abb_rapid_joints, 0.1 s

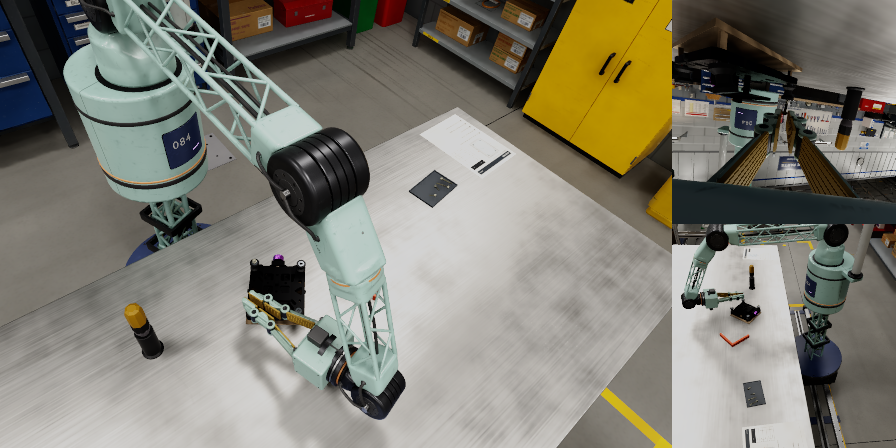R joints 18 88 68 -12 107 -6, 531 -235 97, -99 11 -9, -11 -99 -2, 11. Torso joints 303. Base. Camera 876 -629 1011, -26 59 -76, 86 50 9
MoveAbsJ [18.1,88.5,68.2,-11.9,107.2,-6.2], vmax, fine, tool0;
g_MoveTo 10.5;
Set_torso [302.6];
Set_base [0.0,0.0,0.0];

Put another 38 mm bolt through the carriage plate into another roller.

MoveAbsJ [18.1,88.9,67.7,-12.0,107.1,-6.2], vmax, fine, tool0;
g_MoveTo 0.0;
Set_base [0.0,-0.1,0.0];
